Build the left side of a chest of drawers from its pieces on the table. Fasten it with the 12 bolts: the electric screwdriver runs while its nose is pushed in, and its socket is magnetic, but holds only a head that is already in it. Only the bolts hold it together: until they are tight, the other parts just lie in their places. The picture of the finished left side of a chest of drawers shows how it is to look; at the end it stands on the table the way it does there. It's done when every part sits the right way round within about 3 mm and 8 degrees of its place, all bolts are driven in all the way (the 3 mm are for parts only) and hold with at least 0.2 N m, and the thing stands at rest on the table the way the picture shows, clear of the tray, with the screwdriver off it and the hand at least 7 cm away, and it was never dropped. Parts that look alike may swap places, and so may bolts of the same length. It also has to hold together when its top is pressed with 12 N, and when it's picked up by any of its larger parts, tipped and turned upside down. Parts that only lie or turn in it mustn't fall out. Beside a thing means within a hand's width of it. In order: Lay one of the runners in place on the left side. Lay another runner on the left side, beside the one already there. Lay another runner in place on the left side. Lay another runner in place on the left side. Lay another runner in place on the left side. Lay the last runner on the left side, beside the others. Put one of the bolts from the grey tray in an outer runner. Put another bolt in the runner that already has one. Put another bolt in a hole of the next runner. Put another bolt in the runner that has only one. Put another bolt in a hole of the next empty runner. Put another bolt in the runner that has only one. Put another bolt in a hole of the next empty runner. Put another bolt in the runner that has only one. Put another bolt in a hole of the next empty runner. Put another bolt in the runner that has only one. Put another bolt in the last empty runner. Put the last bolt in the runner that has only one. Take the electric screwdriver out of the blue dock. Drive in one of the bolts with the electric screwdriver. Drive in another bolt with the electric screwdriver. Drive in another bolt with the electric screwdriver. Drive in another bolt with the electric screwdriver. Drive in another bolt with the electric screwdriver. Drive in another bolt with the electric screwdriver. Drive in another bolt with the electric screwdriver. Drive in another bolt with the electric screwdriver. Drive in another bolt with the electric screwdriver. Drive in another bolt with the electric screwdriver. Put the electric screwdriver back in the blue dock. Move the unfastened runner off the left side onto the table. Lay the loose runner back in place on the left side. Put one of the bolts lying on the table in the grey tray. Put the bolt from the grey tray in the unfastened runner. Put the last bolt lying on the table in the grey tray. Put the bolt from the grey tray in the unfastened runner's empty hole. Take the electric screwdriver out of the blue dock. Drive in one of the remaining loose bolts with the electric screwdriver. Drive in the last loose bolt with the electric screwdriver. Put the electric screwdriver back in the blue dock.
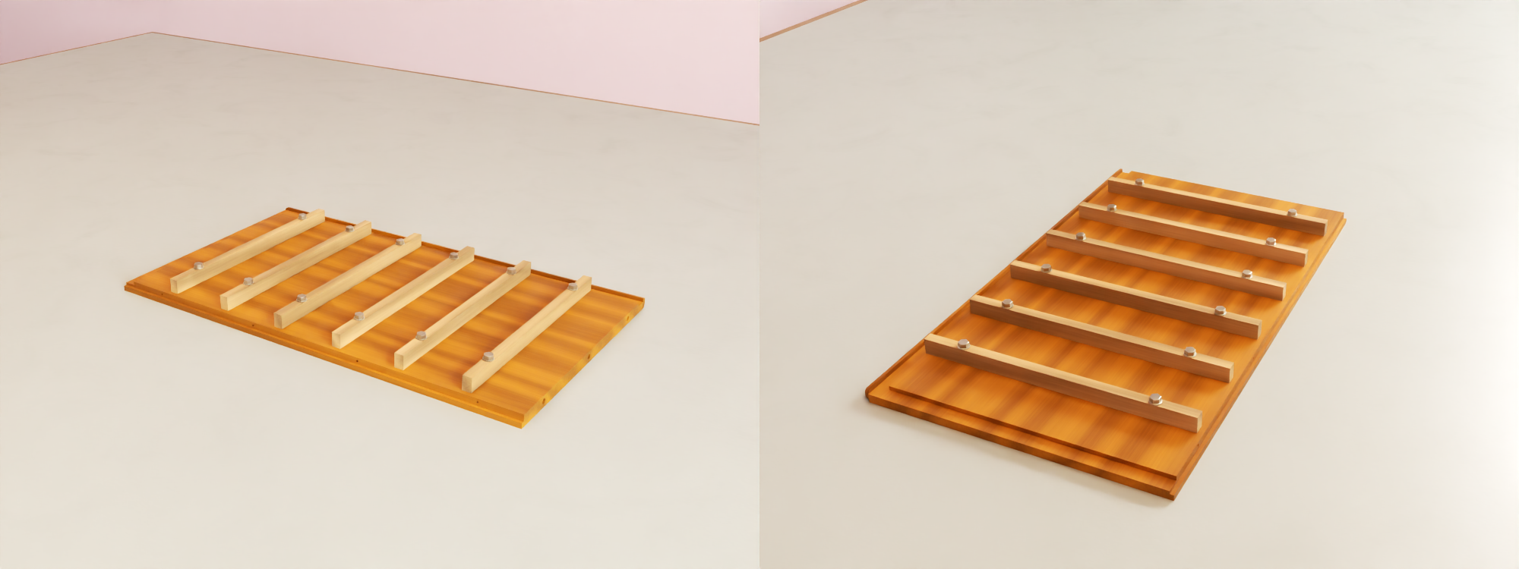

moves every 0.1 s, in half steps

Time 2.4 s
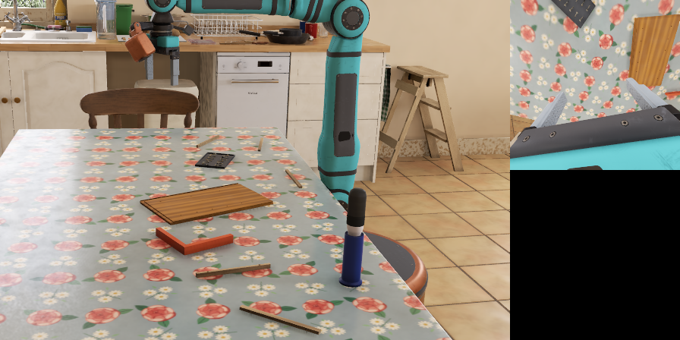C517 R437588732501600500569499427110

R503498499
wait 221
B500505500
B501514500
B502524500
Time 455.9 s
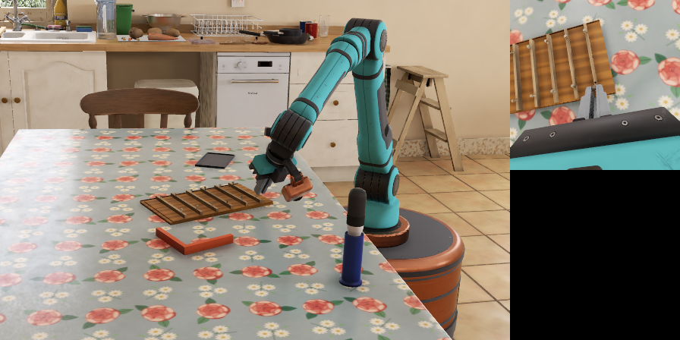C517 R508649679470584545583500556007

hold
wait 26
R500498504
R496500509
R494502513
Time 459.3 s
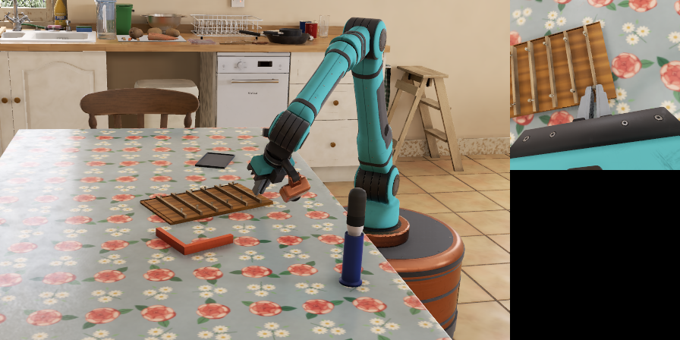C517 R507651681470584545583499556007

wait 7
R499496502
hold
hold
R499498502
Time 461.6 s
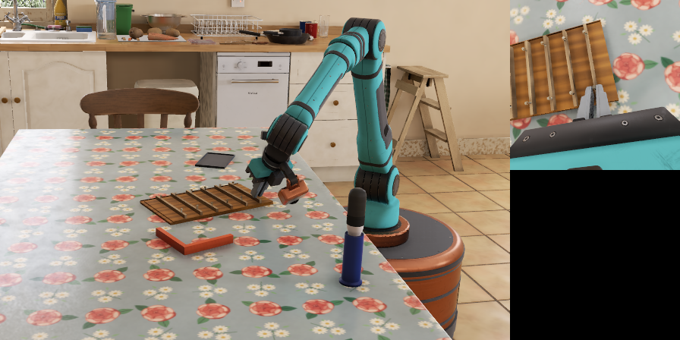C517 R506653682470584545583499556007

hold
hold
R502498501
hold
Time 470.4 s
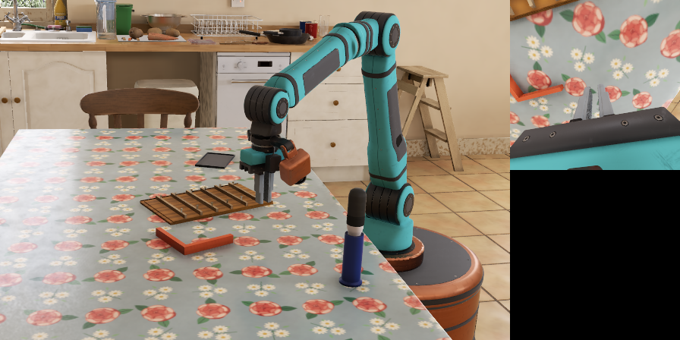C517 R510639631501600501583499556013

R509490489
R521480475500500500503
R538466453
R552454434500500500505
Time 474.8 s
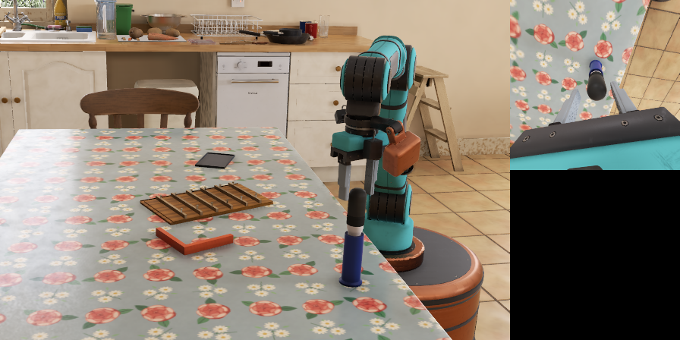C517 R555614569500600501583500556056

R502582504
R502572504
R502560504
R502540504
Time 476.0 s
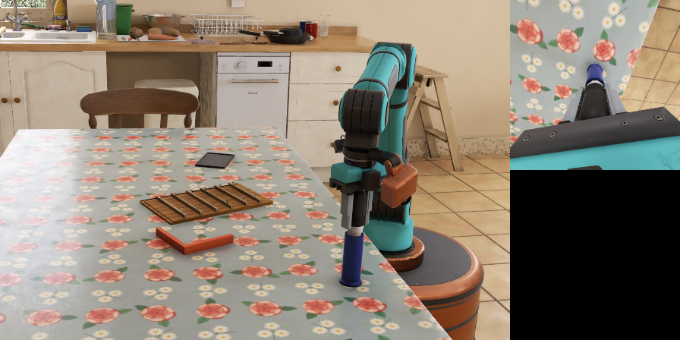C517 R556628569500600501583499556036

R499496502498500499490
hold
R499496502499500502500
hold
hold
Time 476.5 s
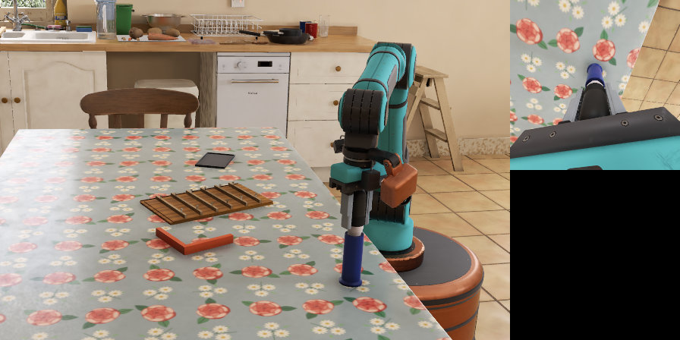C517 R556628569501600500583499556036

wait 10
R499492502
R499474502
R499450502
R498416503
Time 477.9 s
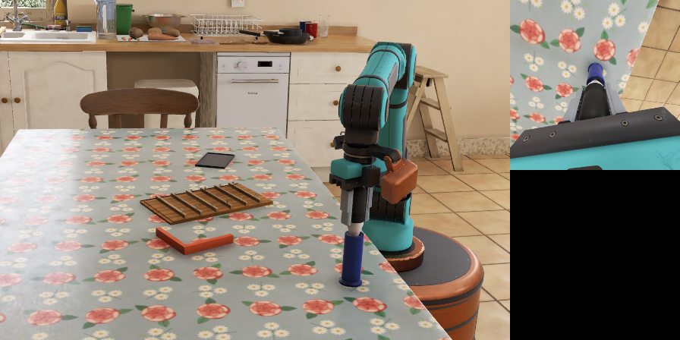C517 R555624569500600500583500556036

R501392506
R502378504
R502372504
R498372511
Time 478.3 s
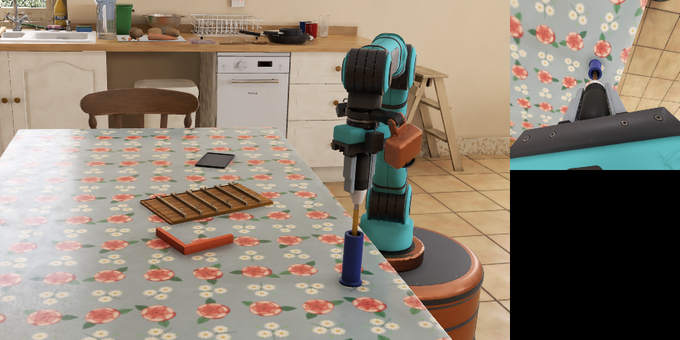C517 R556606569500600500583500556036

R491382525
R477414559
R461450589
R449486617
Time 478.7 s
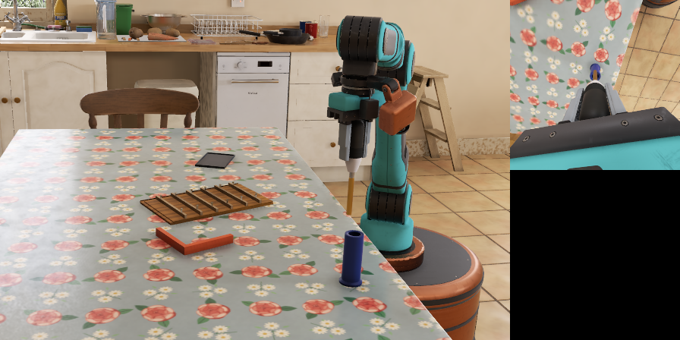C517 R553594575500600500583500556036

R441504629
R441512633
R439514635
R440514637
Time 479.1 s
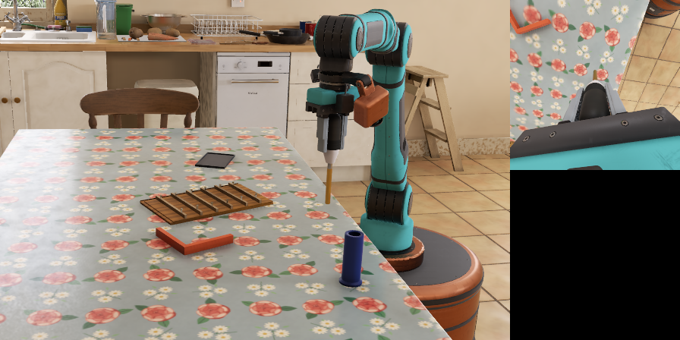C517 R544596596500600500583500556036

R440516637
R440516637
R440518637
R443518637
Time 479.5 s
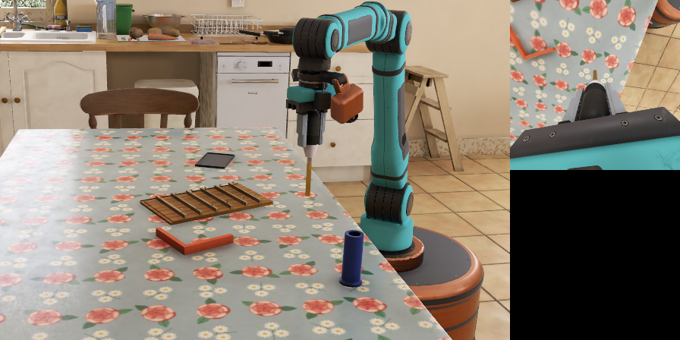C517 R534600620500600500583500556036

R443516637
R444516635
R442516634
R442516634
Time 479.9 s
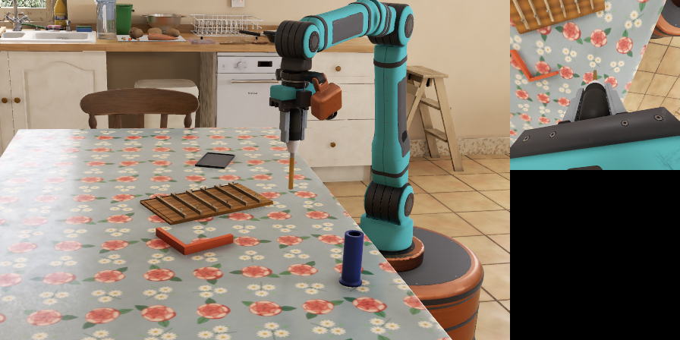C517 R525603641501600500583500556036

R438516636
R437514638
R437516638
R440520637
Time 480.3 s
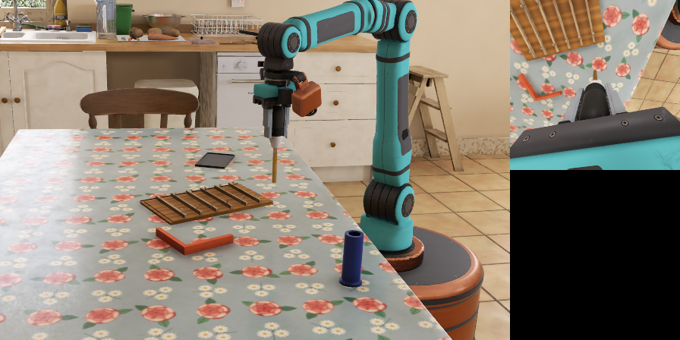C517 R516607662501600499583500556036

R444524631
R453538610
R463550583
R477558550
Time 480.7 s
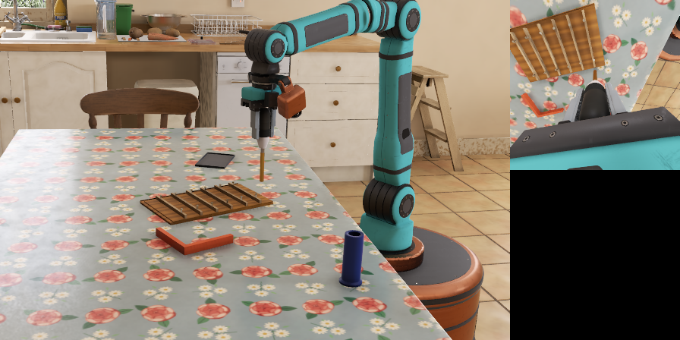C517 R509613679501600499583500556036

R488554526
R498534511
hold
hold
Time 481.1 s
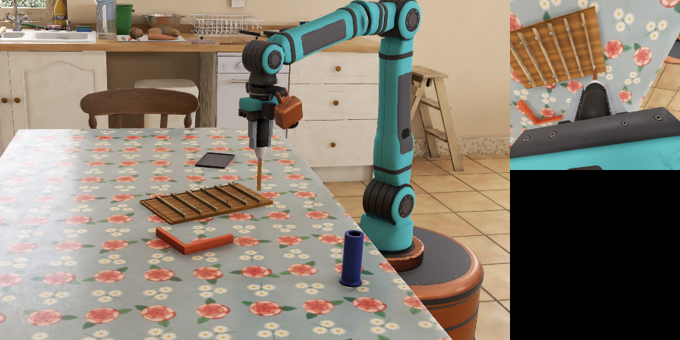C517 R508619681500600500583500556036

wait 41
R498498503
R495500508
R492502512
R492504516
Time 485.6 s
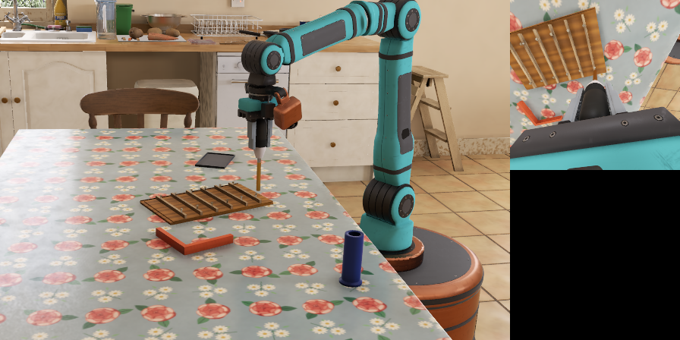C517 R507620682500600500583500556036

R493506515
hold
R497502505
hold
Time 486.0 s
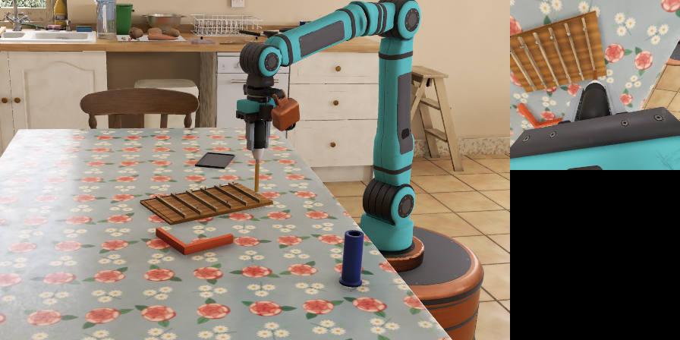C517 R506621684500600500583500556036

hold
hold
hold
hold
hold
hold
R501496503
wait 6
R502498501
R502506501
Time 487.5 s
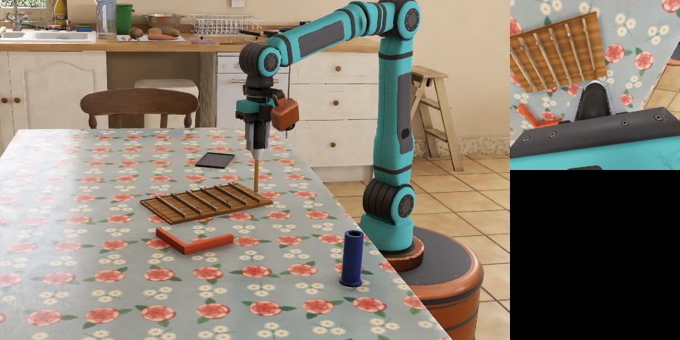C517 R506622684500600500583500556036

R503514499
R501514498
hold
hold
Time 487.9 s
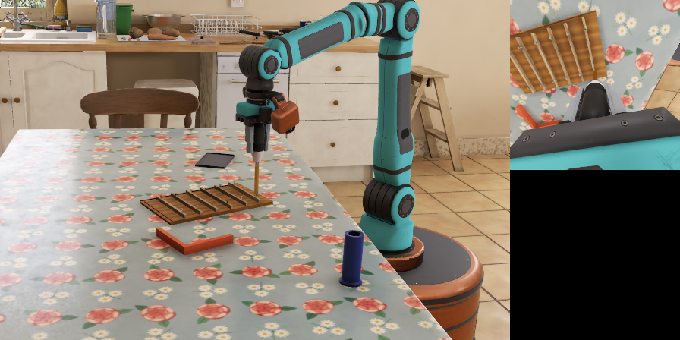C517 R506623684501600500583499556036

hold
hold
hold
hold
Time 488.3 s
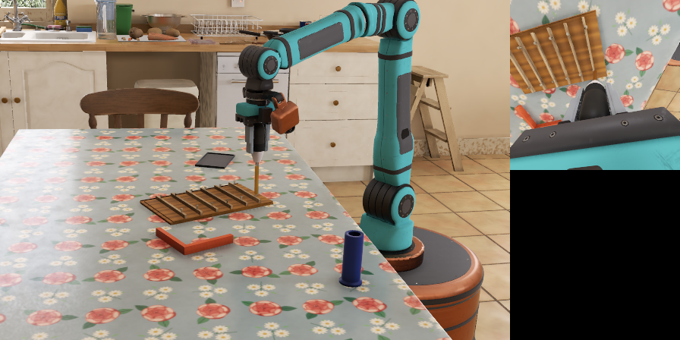C517 R506623684501600500583499556036

R500504500
R500506500
R498508499
hold
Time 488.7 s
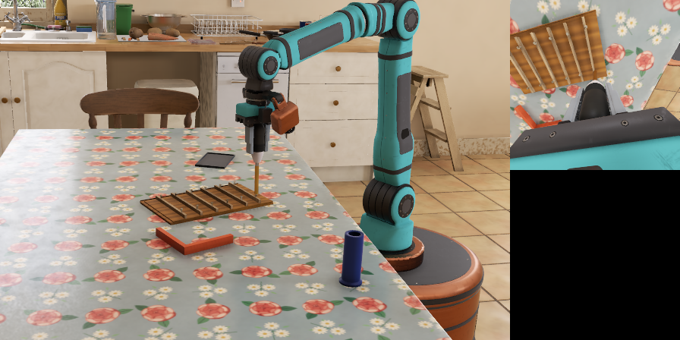C517 R506623684501600500583499556036

R498508499
hold
hold
hold
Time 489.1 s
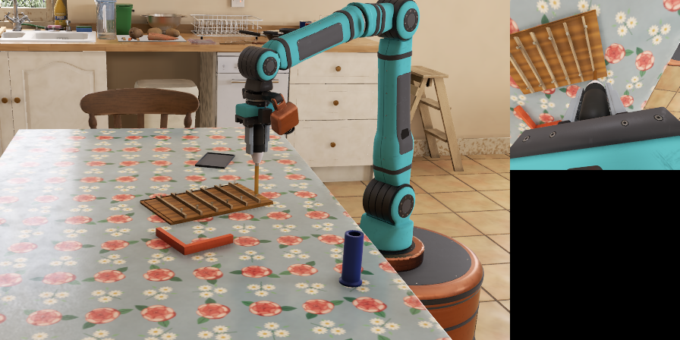C517 R506624684501600500583499556036

hold
R501506498
hold
R501508498
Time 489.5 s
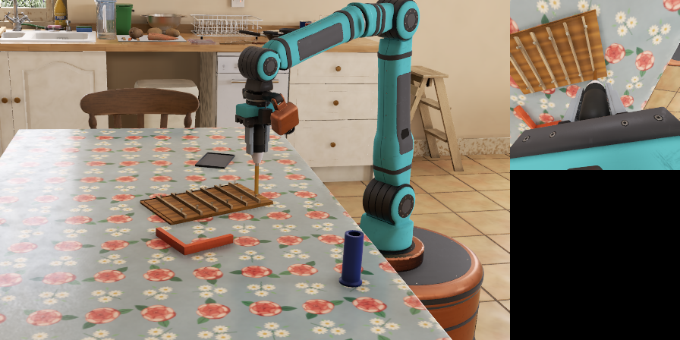C517 R506624683501600501583499556036

hold
hold
hold
hold
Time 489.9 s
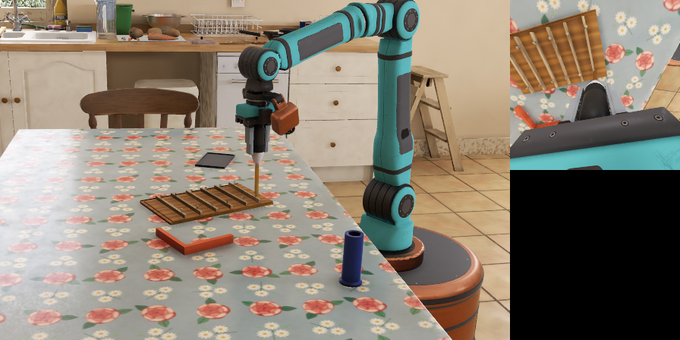C517 R506624683501600501583499556036

hold
R498508499
hold
hold
R500510500
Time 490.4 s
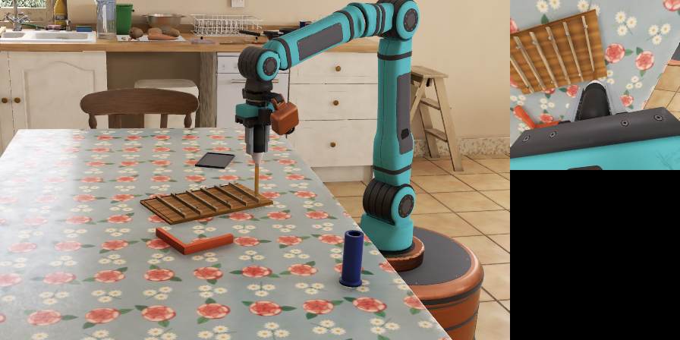C517 R506624683502600501583498556036

hold
hold
hold
hold
hold
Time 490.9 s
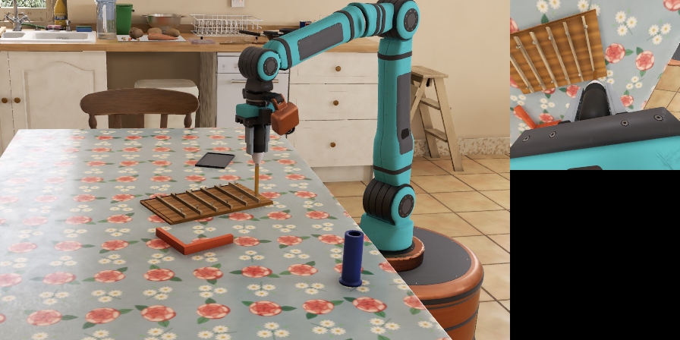C517 R506624683501600500583499556036

R500512500
hold
hold
hold
hold
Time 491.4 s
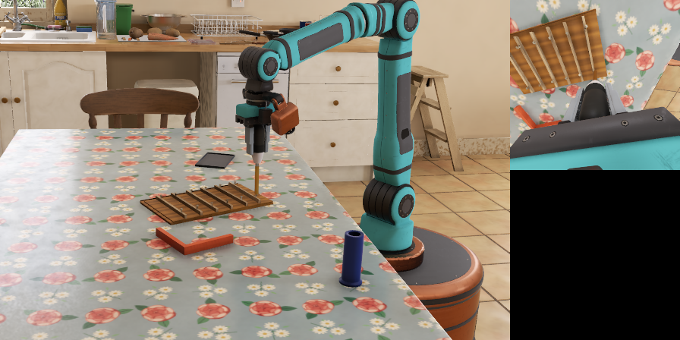C517 R506624683501600500583499556036

hold
hold
R498514499
hold
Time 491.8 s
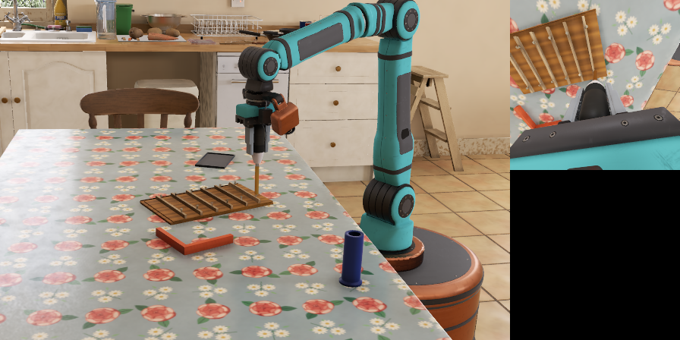C517 R506624683502600500583499556036

hold
R499514502
hold
hold
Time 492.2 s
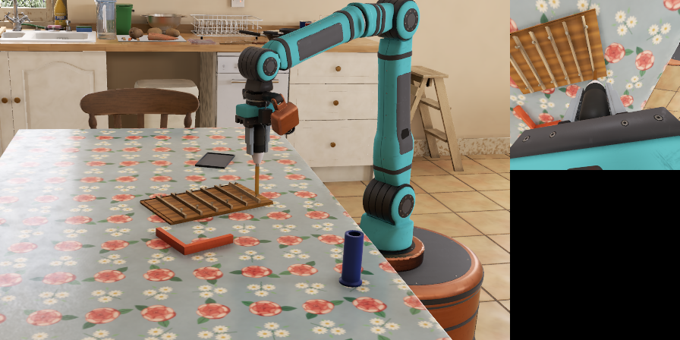C517 R506624683502600500583499556036

hold
hold
R497514501
hold
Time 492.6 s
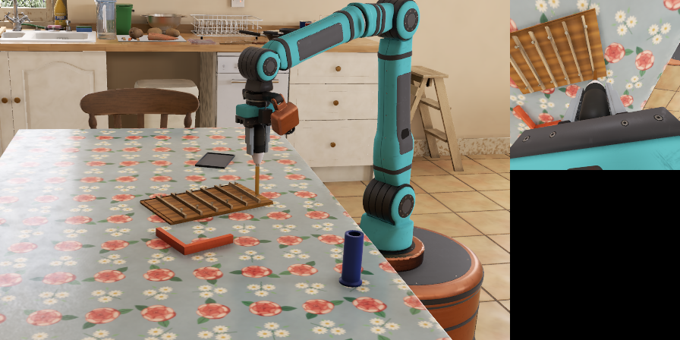C517 R506624683502600500583498556036

hold
R497514501
hold
hold
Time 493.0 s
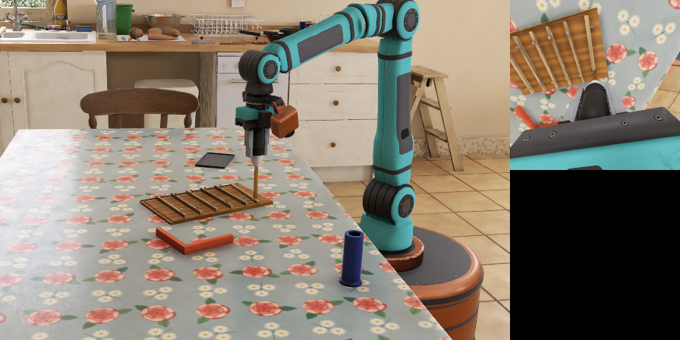C517 R506626683500600499583500556036

R502502501
hold
hold
hold
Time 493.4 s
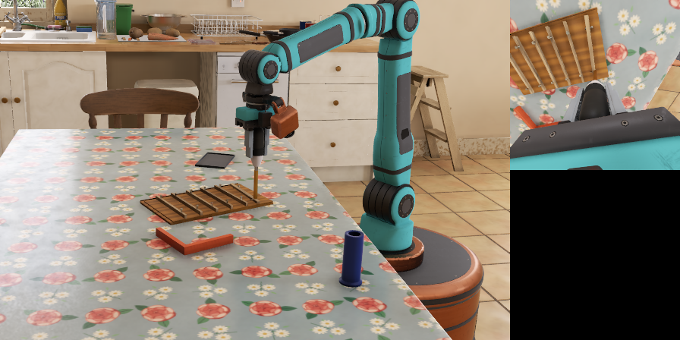C517 R506626683500600500583500556036

R502502501
hold
hold
hold
hold
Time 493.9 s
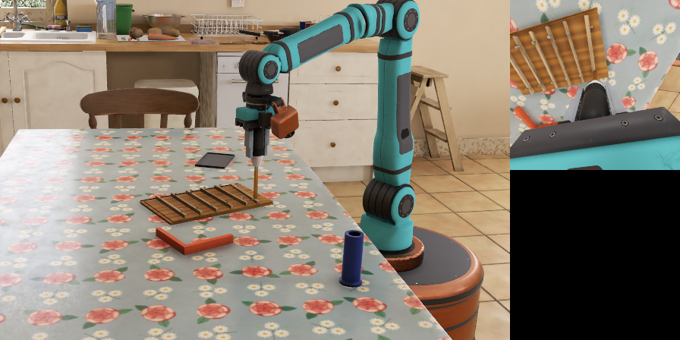C517 R506626683500600500583500556036

hold
hold
hold
hold
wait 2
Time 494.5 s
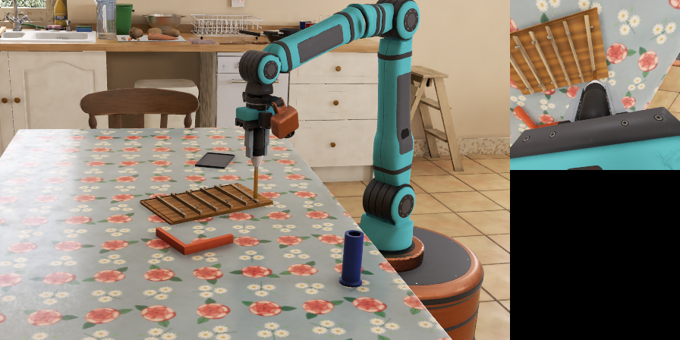C517 R506626683500600500583500556036

hold
R502502501
R502504501
hold
R502504501
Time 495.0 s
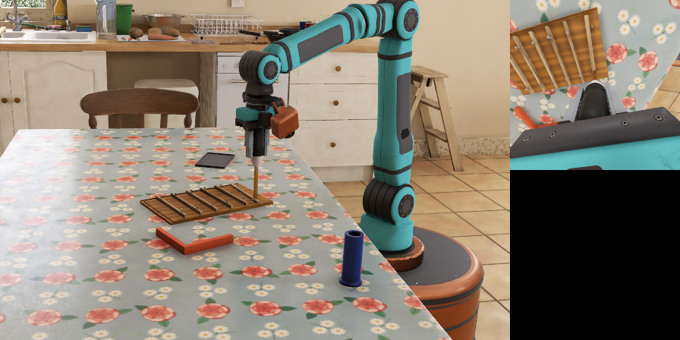C517 R506626683500600500583500556036

R502504501
hold
hold
hold
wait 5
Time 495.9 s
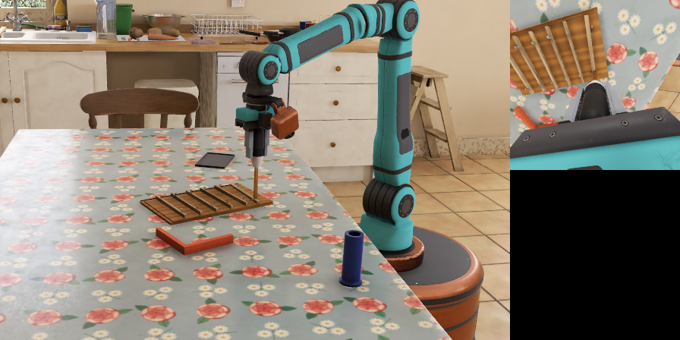C517 R506626683500600500583500556036

R502504501
hold
R502506501
hold
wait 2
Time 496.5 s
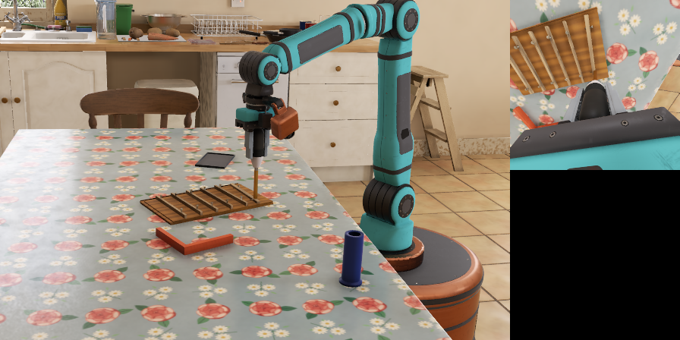C517 R506627683500600500583500556036

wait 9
R502506501
hold
hold
hold
hold
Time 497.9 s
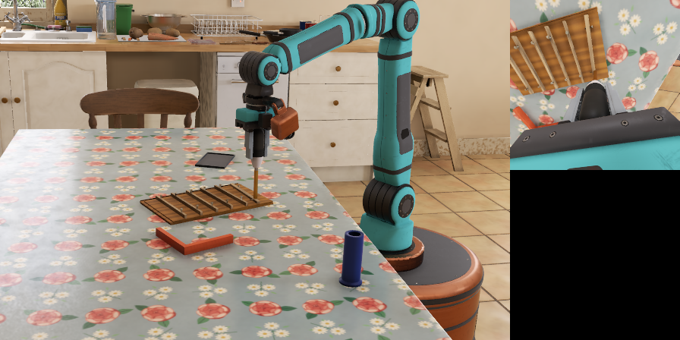C517 R506627683500600500583500556036

hold
hold
hold
hold
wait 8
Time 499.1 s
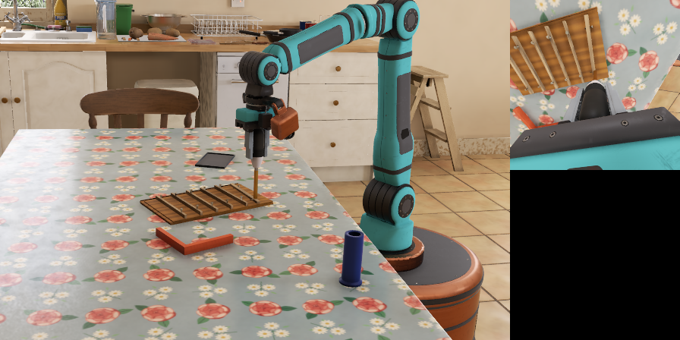C517 R506627683500600500583500556036

hold
hold
hold
hold
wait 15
